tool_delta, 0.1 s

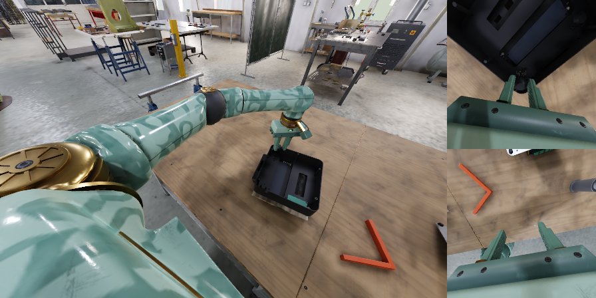R 485 323 -89, 0 100 0, 73 0 -68, 67. L 235 437 438, 0 100 -1, -100 0 -7, 27. Base. Head 43 46. Camera 544, 0 72 70, 100 0 0

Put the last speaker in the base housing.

R500500500 L499501528500501500474 B500500500
